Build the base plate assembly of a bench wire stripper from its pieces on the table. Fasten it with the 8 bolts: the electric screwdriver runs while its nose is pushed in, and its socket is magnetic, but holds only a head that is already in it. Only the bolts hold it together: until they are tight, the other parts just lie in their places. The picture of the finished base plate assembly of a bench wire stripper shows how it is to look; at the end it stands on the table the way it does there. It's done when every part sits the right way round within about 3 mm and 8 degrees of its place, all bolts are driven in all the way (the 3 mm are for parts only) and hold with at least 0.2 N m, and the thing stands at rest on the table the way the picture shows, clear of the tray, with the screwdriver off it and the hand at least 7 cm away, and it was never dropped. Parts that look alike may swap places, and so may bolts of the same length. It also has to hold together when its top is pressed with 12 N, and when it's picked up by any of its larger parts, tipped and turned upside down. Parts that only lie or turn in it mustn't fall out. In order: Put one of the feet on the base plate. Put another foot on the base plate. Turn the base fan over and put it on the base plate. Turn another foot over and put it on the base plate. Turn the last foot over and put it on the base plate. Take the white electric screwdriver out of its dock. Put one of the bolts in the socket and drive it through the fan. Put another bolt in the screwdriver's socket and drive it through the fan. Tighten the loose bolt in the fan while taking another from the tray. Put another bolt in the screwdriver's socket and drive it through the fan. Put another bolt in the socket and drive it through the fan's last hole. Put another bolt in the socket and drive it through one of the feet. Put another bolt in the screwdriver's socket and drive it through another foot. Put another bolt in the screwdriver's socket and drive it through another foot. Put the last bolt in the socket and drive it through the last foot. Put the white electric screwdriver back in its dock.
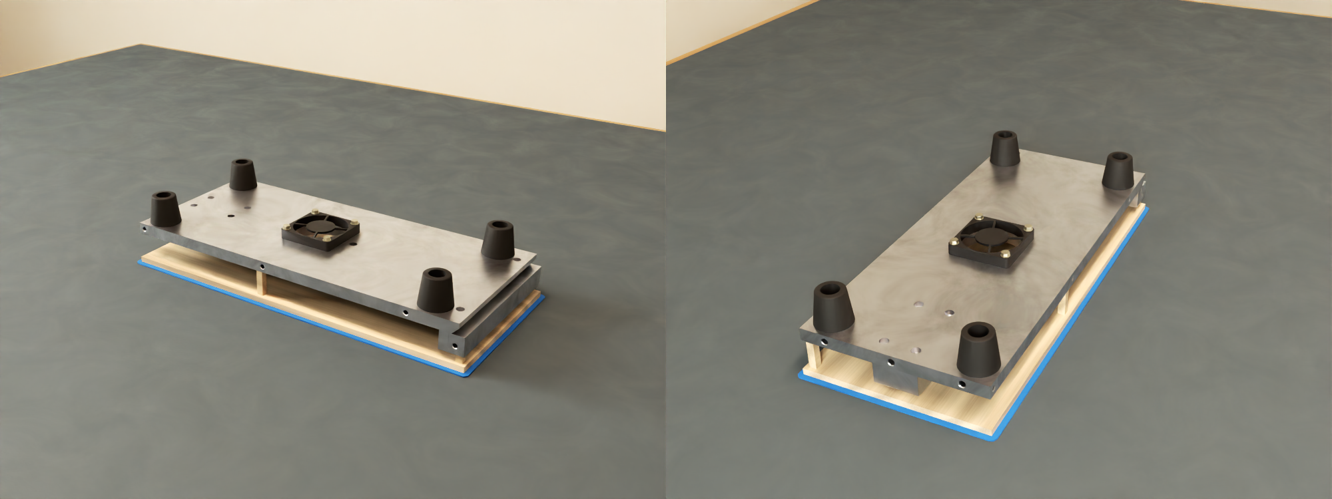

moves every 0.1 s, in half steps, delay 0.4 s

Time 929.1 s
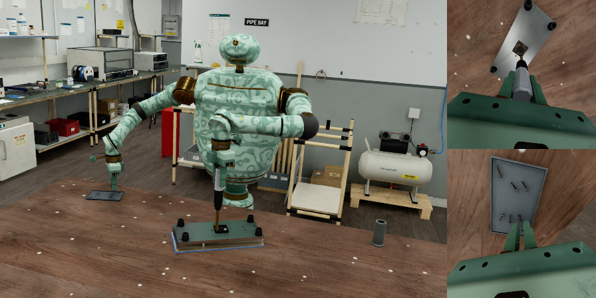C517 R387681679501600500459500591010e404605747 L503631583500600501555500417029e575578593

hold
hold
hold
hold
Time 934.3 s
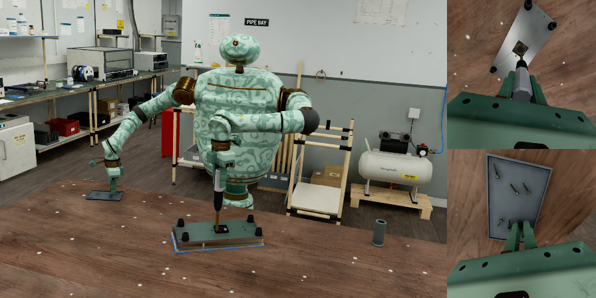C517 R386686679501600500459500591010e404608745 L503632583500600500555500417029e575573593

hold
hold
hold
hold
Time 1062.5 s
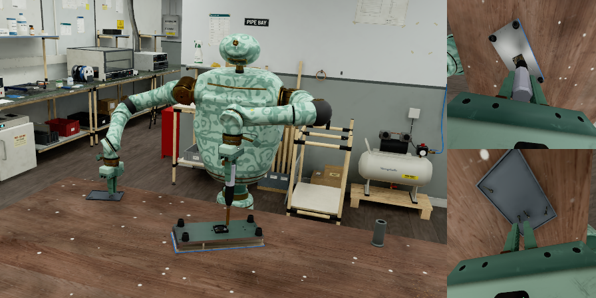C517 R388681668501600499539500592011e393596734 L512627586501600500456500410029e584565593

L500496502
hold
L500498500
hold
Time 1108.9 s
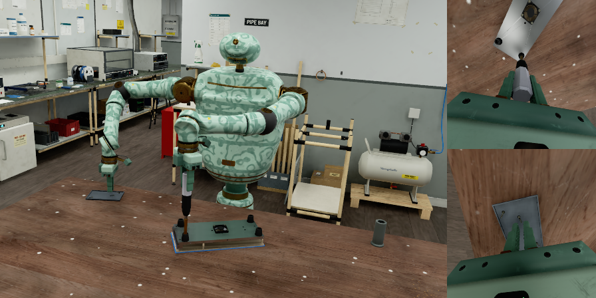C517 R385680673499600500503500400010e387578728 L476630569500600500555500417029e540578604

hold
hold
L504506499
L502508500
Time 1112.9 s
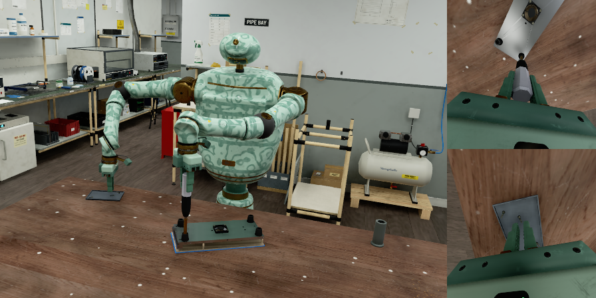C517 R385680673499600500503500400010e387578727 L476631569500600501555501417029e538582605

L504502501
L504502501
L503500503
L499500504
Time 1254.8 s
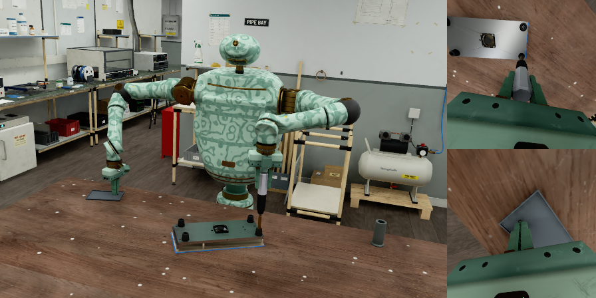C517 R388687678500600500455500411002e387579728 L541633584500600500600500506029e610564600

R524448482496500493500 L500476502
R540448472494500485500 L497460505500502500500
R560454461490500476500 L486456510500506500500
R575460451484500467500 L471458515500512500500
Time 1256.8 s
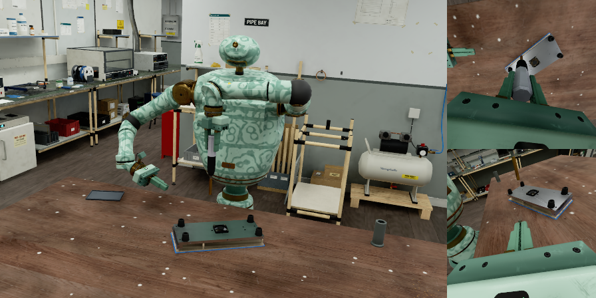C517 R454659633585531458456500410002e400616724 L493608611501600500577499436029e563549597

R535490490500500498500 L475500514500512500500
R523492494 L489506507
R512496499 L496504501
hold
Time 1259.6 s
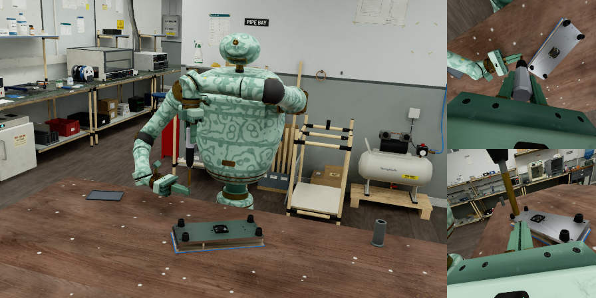C517 R475656621589508456456500410002e415632714 L474605622501600501555500417029e544551603

L500508500
L500506502
L500506502
L500508502
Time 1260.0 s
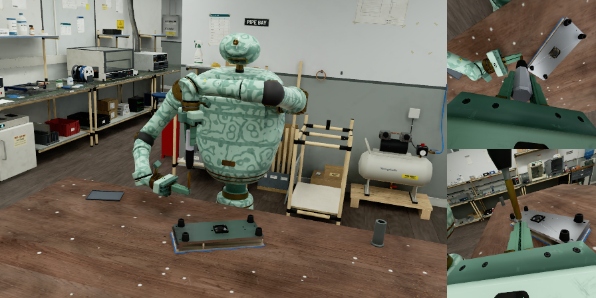C517 R475656621589508456456500410002e415632714 L474607621501600501555500417029e544553603

L500510502
L500510502
L500510502
hold
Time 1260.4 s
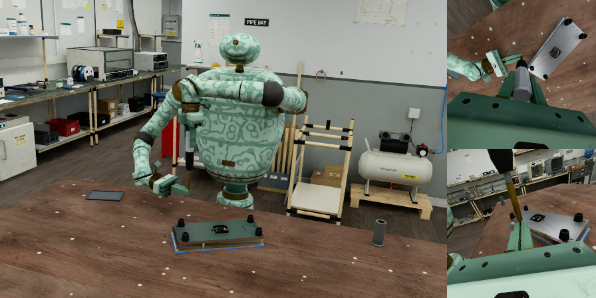C517 R475656621589509456456500410002e414632714 L474609621501600501555500417029e544554603

hold
hold
hold
hold
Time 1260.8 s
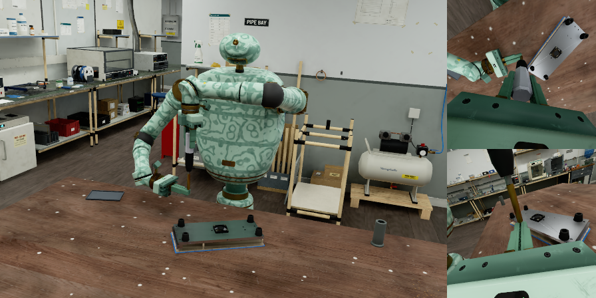C517 R475656621589509456455500410002e414632714 L474610621501600501555501417029e544554603

hold
hold
hold
hold
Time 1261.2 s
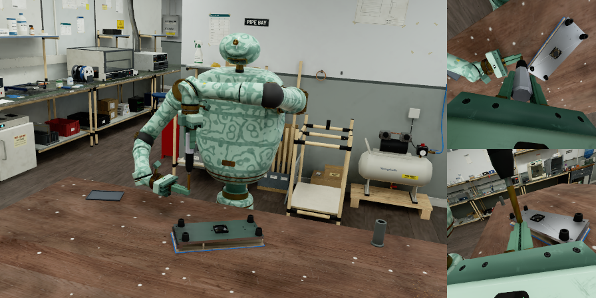C517 R475656621589509456455500411002e414632714 L474610621501600501556500417029e544554603

hold
hold
hold
hold
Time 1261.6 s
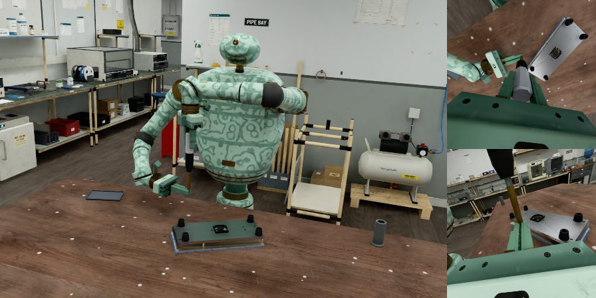C517 R475656621589509456455500411002e414632714 L474610621501600501556500417029e544554603

hold
hold
hold
hold
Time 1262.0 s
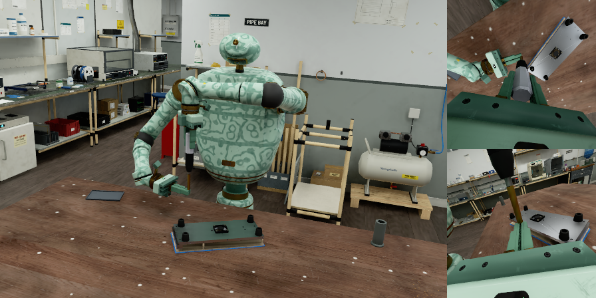C517 R475656621589509456455500411002e414632714 L474610621501600501556500417029e544554603

hold
hold
hold
hold
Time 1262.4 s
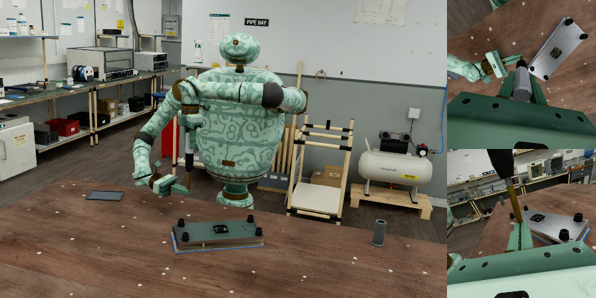C517 R475656621589509456455500411002e414632714 L474610621501600501556500417029e544554603

hold
hold
hold
hold
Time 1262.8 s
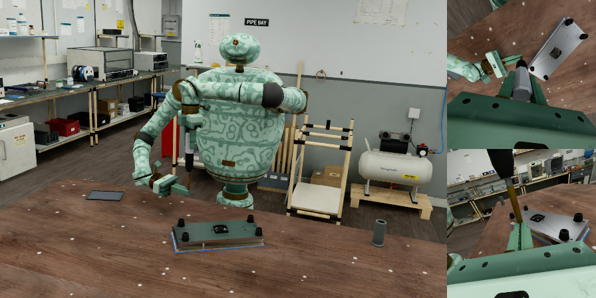C517 R475656621589509456455500411002e414632714 L474610621501600501556500417029e544554603

hold
hold
hold
hold
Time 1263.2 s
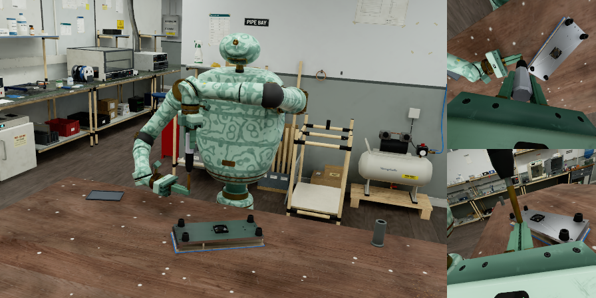C517 R475656621589509456455500410002e414632714 L474610621501600501556500417029e544554603

hold
R502496501498500499514
R502496501498500499508
hold
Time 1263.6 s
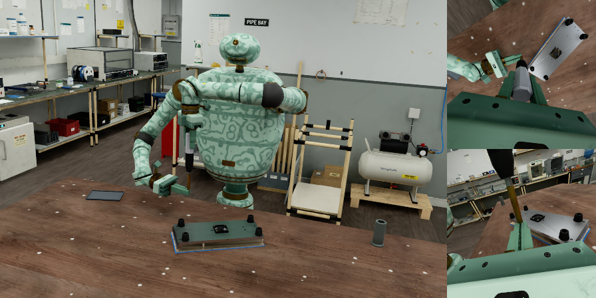C517 R475656621589509456455500410002e414632714 L474610621501600501555500417029e544554603

L500502502
hold
L500498500
hold
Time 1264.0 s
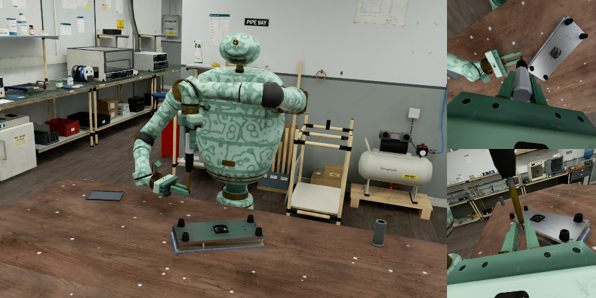C517 R475656621589508455455499411013e415632714 L474610621501600500555500417029e544555603

R500500502500500500497
hold
L502496501
R499500502 L502492501
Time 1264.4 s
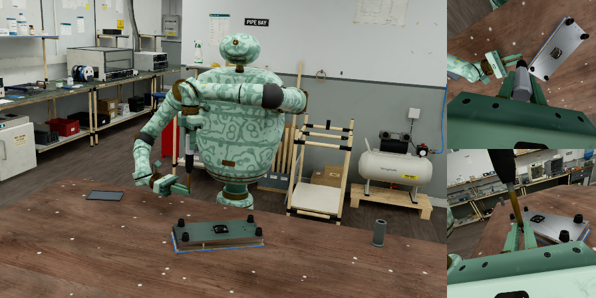C517 R475656621589508455455499411011e415632715 L474611621501600501555500417029e544555603

R495500503 L500480500
R487500507500500502509 L500470500498502500500
R471502517 L502458500
R454498523500500500500 L508456498498506500500
R439494529e478484528 L524468496500522500500
R427488530e485488532 L544484494500542500500
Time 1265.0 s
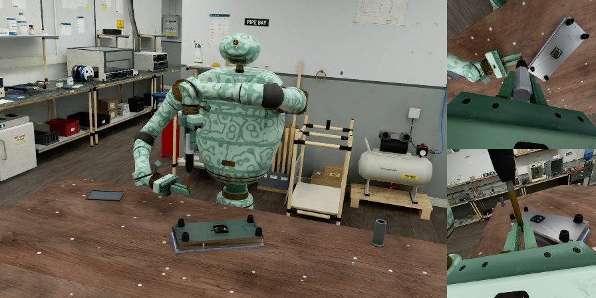C517 R475655621589508455455499411011e415632715 L474610621501600501555501417029e544555603

R419480532e496492534 L566498490500562500500
R415474531e503494530 L581506486500576500500
R412474529e505498521 L587516487502582500500
R410472526e501498512 L585520487501584498500
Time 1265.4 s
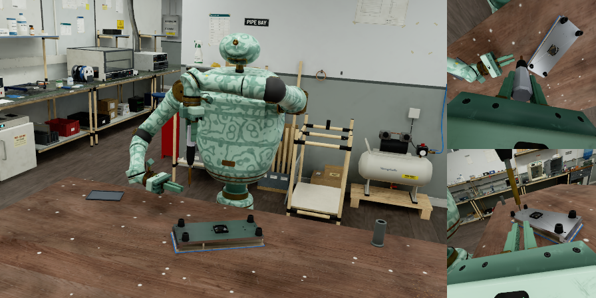C517 R465655626589509455455499411010e411628719 L476602621500600500549500413029e546550603

R412472528e498496509 L580522483500584498500
R420474528e493490504 L580522481500584498500
R441482520e494494499 L583524484501584498500
R462488513e503504495 L584526488502584500500
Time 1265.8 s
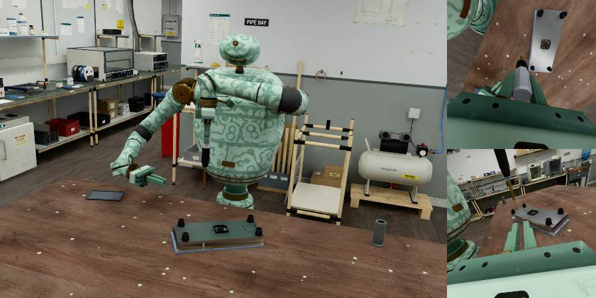C517 R447651632589509455455499411010e411627726 L492604618499600500499500400029e560558596

R483494506 L585526484500584500500
L584526482500582498500e587538512
L582528482500580498500e589528518
L575530486500572500500
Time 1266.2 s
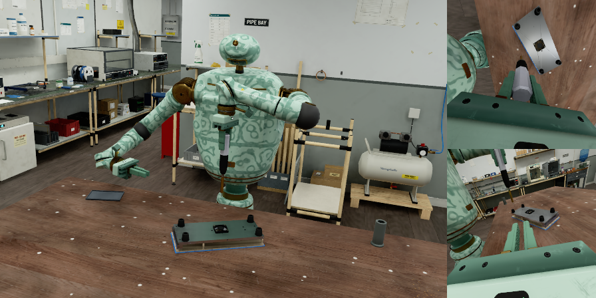C517 R430646638589509455455499411010e409625727 L509609614500600500441500419029e576570593

L556534493502552500500e561534522
L536536497500532498500e539522515
L516528500500516498500
L504516501
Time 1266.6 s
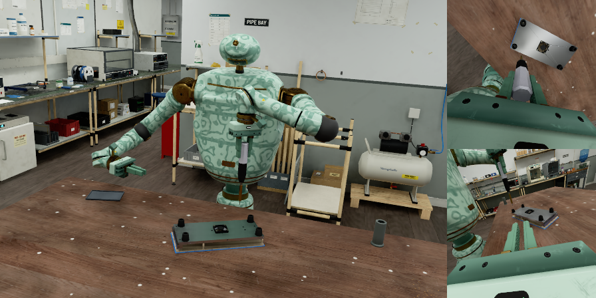C517 R428645638589508455455500411010e410626727 L526615610500600499406500467029e594580595

L500506502
hold
hold
hold
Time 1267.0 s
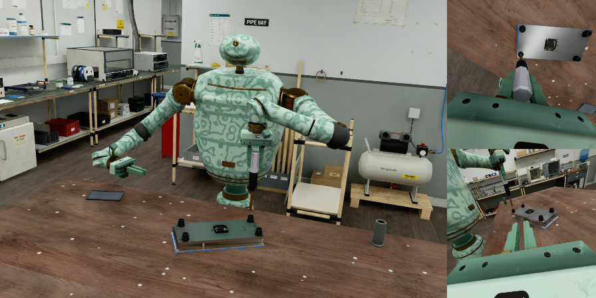C517 R428645638589508456455500410010e410626727 L535622609500600500400500494029e604586599

hold
hold
hold
hold
hold
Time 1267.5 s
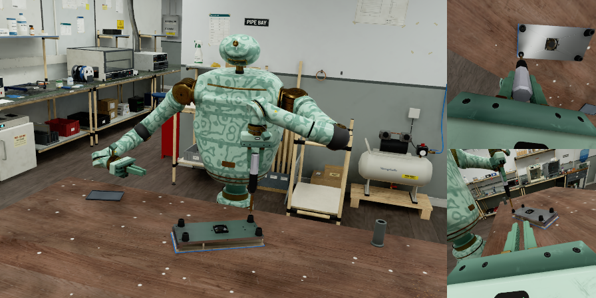C517 R428645638589508456455500410010e410626727 L535623609501600500400501494029e604587599

hold
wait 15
L502500500
L502504501
L502506501
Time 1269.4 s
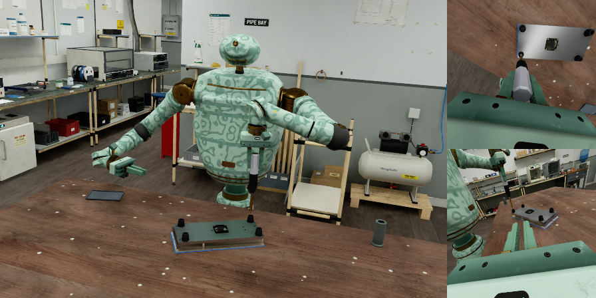C517 R428645638589508456455500410010e410626727 L535623609501600500400501494029e604587599

L502506501
L500508502
L500508502
L500508502
L500506502
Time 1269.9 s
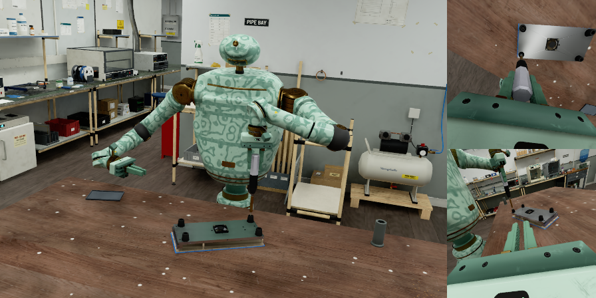C517 R428645638589508456455500410010e410626727 L535624609501600500400501494029e604588600

L500506502
L500506500
L500506500
L502506501
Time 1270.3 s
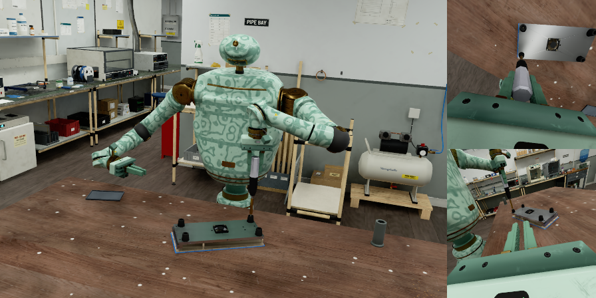C517 R428645638589508456455500410010e410626727 L535626609501600500400501494029e605590600

L500498502
L500494500
L500498500
hold
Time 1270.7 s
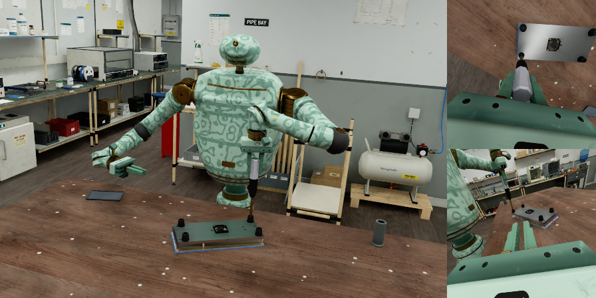C517 R428645638589508456455500410010e410626727 L535628609501600500400501494029e605591600

hold
hold
hold
hold
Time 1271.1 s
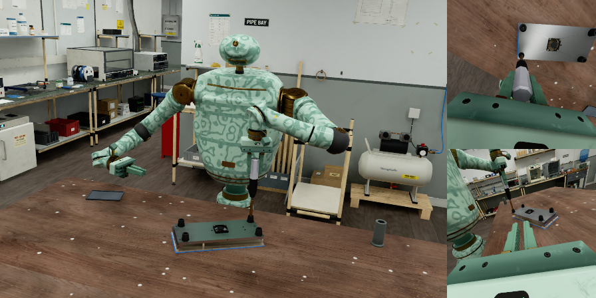C517 R428645638589508456455500410010e410626727 L535628609501600500400501494029e605591600

L500502502
L499508502
L498508500
L500506498
L501506498
L504506499
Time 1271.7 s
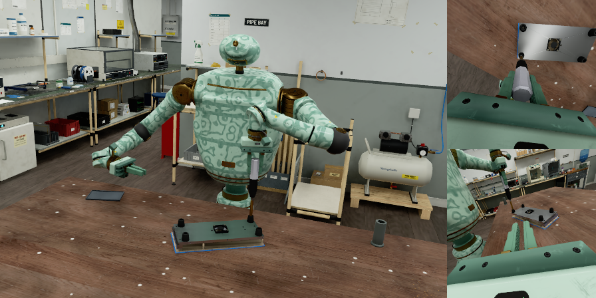C517 R428645638589508456455500410010e410626727 L535628609501600500400501494029e605592601

L504508501
L505506503
L503504503
L501504504
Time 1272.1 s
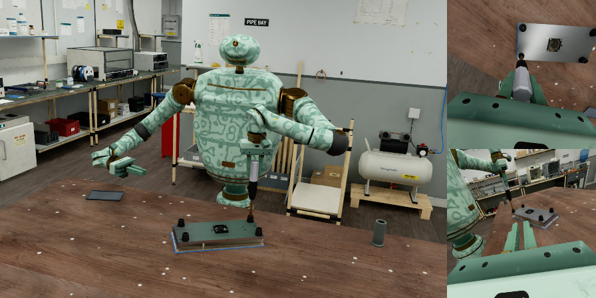C517 R428645638589508456455500410010e410626727 L535630609501600500400501494029e605593601

L497504503
L494504501
L496504501
L500504498
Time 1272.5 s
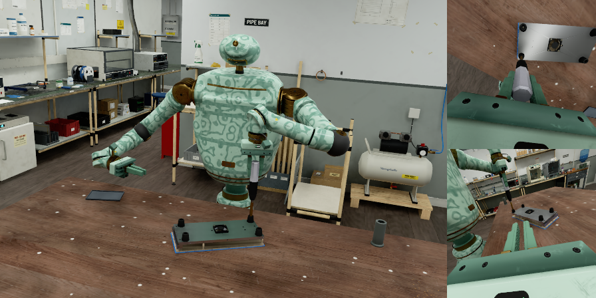C517 R428645639589508456455500410010e410626727 L536631609500600500400500494029e606594602

L502504501
hold
L503506503
hold
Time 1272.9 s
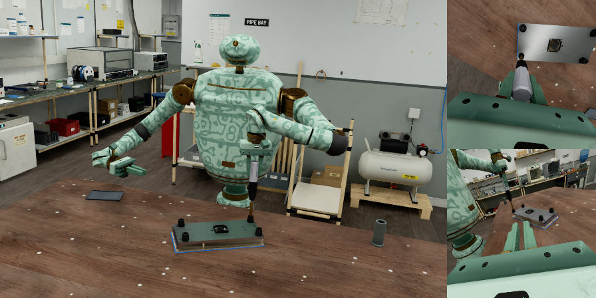C517 R428645638589508456455500410010e410626727 L535631609501600499400501494029e604593601

hold
hold
Le514428488
hold
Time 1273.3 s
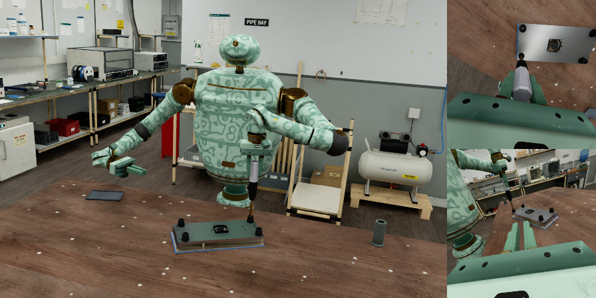C517 R428645639589508456455500410010e410626727 L535631609500600499400500494029e605594601

L502498500
L500492502
L500492502
L501500504
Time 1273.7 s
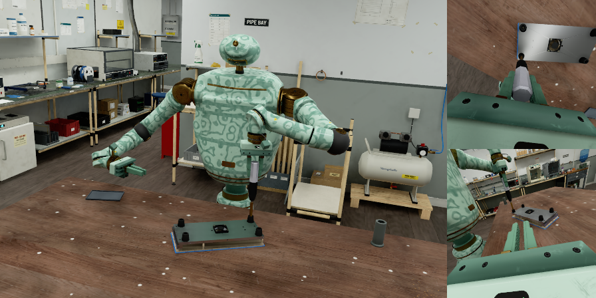C517 R428645638589508456455500411010e410626727 L535631609501600499400501494029e606588600

hold
L499502504
hold
L498502500
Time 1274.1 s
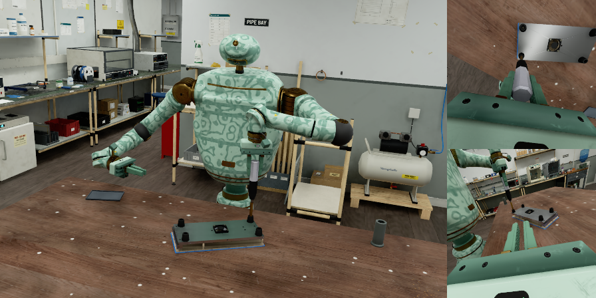C517 R428645638589508456455500410010e410626727 L535630609501600500400501494029e606583599

L500500498
L501498498
hold
L504500501
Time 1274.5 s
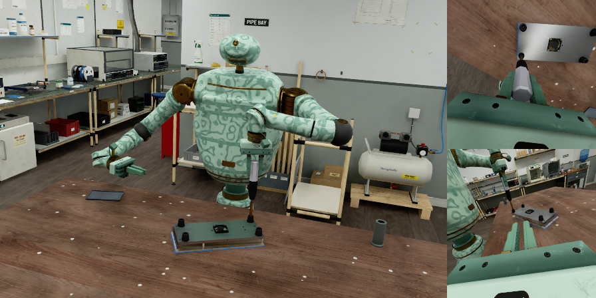C517 R428645638589508456455500410010e410626727 L535630610501600499400501494029e606583599

L505500503
L503500505
L499500504
L495498503
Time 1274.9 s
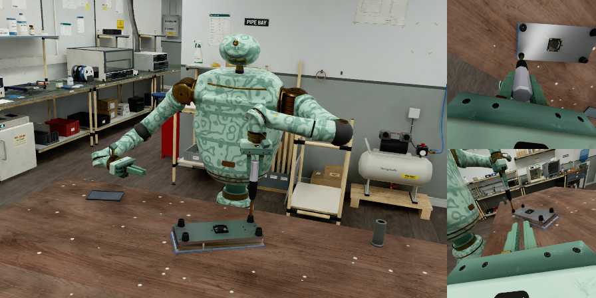C517 R428645638589508456455500410010e410626727 L535630609501600500400501494029e606583599

hold
L500500500
L501500498
hold
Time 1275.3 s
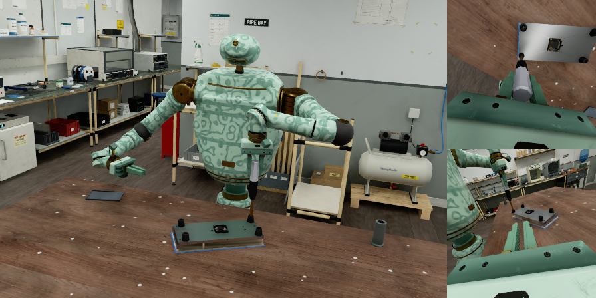C517 R428645638589508456455500410010e410626727 L536630610501600499400501494029e607583600

hold
hold
hold
Le505452495
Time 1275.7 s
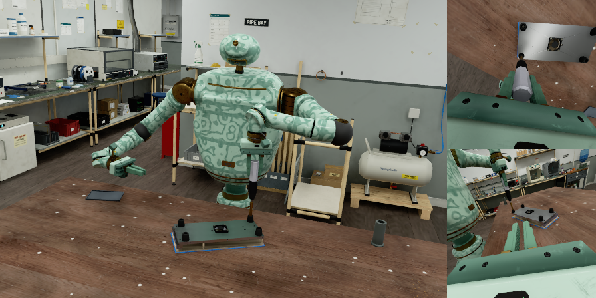C517 R428645638589508456455500410010e410626727 L535630610501600500400501494029e606583599

hold
L502502500
L502504501
hold
